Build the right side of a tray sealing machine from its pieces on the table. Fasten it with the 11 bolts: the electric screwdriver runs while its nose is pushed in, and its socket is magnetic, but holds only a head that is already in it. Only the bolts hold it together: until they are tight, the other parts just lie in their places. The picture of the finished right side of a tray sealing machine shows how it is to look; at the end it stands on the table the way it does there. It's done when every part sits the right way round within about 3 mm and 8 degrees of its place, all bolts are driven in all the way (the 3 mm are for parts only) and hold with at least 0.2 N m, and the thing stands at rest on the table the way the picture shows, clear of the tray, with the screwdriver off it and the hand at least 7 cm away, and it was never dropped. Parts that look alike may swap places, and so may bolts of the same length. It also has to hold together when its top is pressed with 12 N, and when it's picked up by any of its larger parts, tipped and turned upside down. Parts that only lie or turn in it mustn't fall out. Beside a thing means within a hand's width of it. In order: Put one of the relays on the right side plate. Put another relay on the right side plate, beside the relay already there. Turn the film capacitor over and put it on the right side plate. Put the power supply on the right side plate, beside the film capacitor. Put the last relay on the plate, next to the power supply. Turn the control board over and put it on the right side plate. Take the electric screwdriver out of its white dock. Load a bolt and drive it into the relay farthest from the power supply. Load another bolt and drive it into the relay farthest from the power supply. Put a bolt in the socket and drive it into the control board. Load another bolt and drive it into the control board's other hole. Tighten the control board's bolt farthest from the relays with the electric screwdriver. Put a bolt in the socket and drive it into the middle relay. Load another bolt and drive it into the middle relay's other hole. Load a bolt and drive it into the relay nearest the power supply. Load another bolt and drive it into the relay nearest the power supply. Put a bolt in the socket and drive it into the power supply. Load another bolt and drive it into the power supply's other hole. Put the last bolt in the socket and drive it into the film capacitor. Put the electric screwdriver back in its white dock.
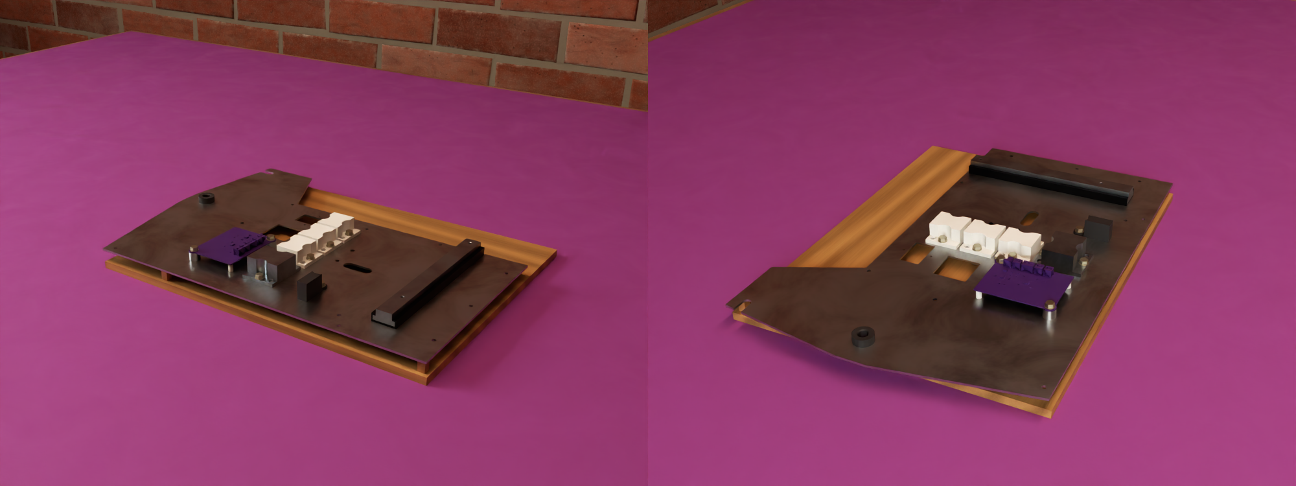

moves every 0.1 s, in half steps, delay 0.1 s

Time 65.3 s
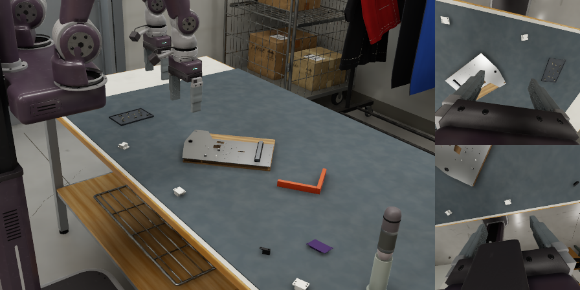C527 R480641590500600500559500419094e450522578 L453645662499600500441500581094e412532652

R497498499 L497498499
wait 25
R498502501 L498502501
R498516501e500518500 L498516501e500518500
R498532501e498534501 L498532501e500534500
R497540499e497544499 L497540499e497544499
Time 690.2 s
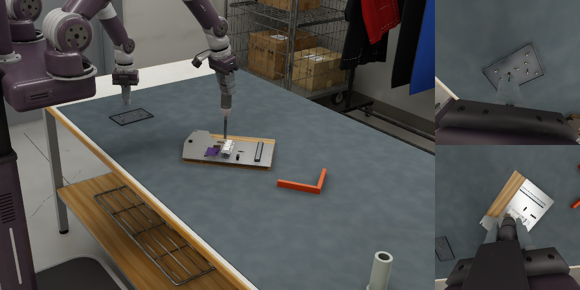C527 R511657664521597516560500420036e459556625 L416698726500600497600500496002e386585699

R449466484516490515500e486460469 L521498473515544489500
R430476477522488519500 L524498476517544484500e510480482
R418480474523488522500 L522498477517544484500e516478491
R421474477525486521500 L525494478519542485500
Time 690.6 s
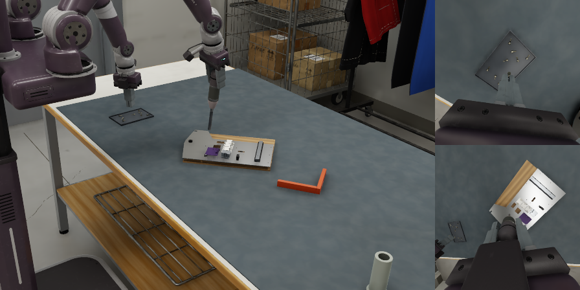C527 R500651661509595529565517426036e455546619 L421697721508599507593495462002e388581694

R420482475525486521500 L522500477519542485500
R422482479524488518500 L524498476519542485500e505496482
R426488488523490516500 L524496476520542486500
R437498502517492514500 L524496476518542487500
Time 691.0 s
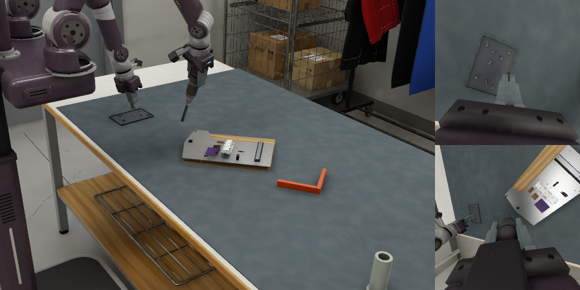C527 R483647656492589546567539437036e451542610 L426697716523596516575494434002e389578690

R451510518 L526498470515544489500
R466516527503496503500 L528498465505548491500
R477514522 L527498459495554494500
R486508513501500502500 L525500453489558494500
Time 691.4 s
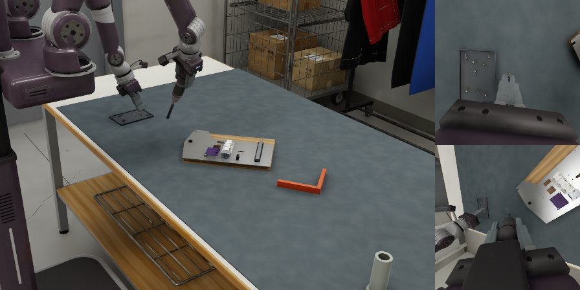C527 R474650661486585551567545442036e448544611 L433696708536592511542494409002e393577690

L524500452488560492500
L525498453491560489500
L523498454491558484500
L524498456492556482500
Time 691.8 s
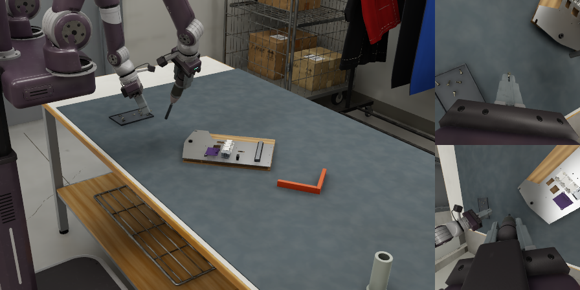C527 R473651662486585551567546441036e448544611 L439696700542590490503488401002e399577695

L526498457493556479500
L526496457493556475500
L525496458494554472500
L524494461495550469500
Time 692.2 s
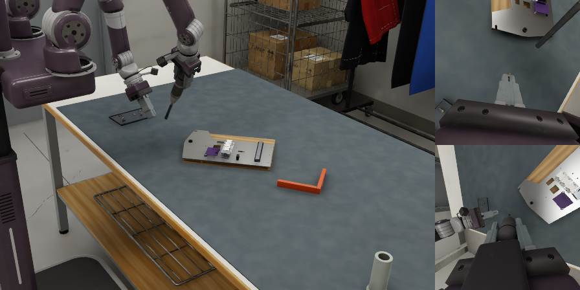C527 R473651662486585551567546441036e448544611 L445696690547581466459486410002e402582699

L522494461496546467500
L523500463497538470500
L525510462498526477500
L524514465500516485500
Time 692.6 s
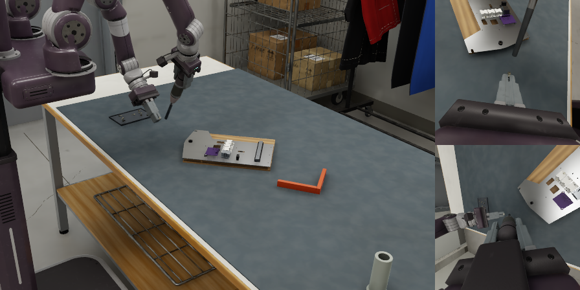C527 R473651662486585551567546441036e448544611 L450696681550570448431496428002e403589699

L519512474498506492500
L509508487
L502504495
hold
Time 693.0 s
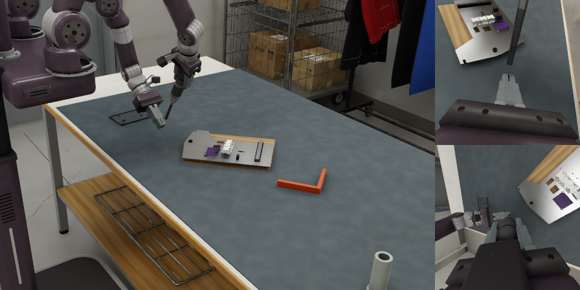C527 R473651661486585551567546441036e448544611 L454699676551566445427499431002e405595696

hold
hold
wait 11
R496500500
R492504502
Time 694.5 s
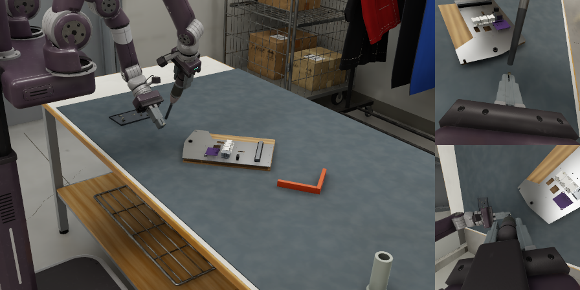C527 R473651662486585551567546441036e448544611 L454699677551566446428499431002e405595696

R490508502
R492510502
R495508503
R495504503 L497496499
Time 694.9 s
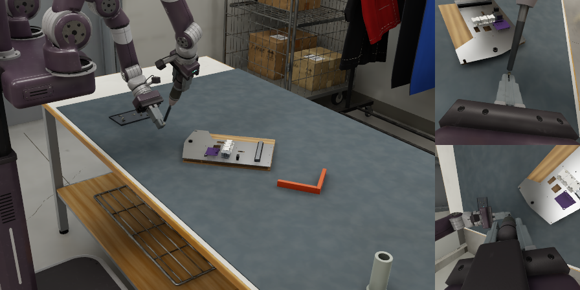C527 R472654662486585551567546441036e448546612 L454699677551566446428499431002e405595696

R496502500
R496500500 L497500499
R497498499 L497498499
R497498499 L500498500
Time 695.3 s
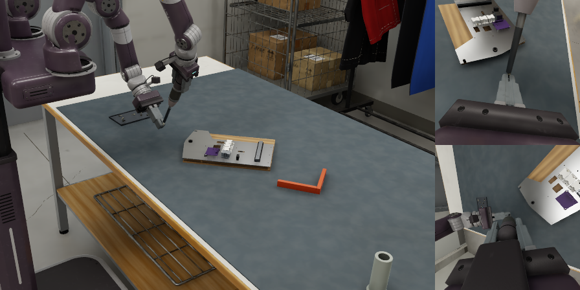C527 R471655663486585551567546441036e448547613 L454699676551566446427499431002e405595696

L500498500
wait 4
L497498499
hold
hold
hold
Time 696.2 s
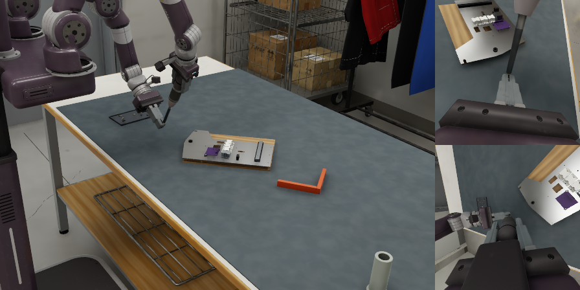C527 R471655663486585551567546441036e449547613 L454699677551566446428499431002e405595696

R497498499
R496500500
R494502501
R495502503
R495502503
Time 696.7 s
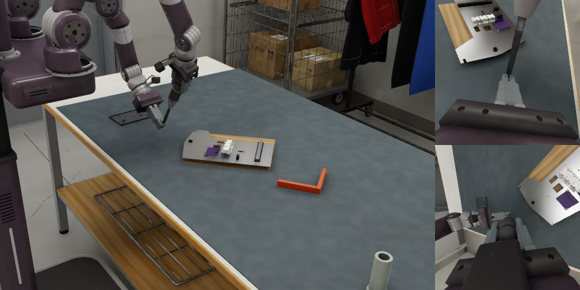C527 R471656663486585551567546441036e448548613 L454699677551567446428499431002e405595696

R495502503
hold
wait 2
R497498499
R499496498
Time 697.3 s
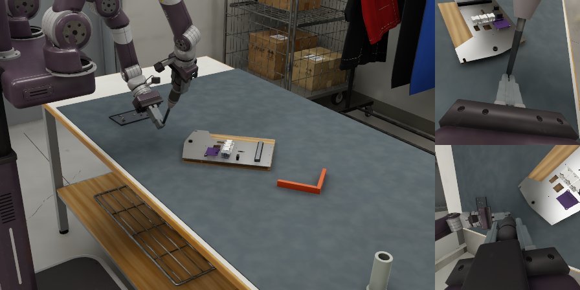C527 R471656663486585550567545441036e448548613 L454699677551567446428499431002e405595696

R499496498
R497496499
hold
hold
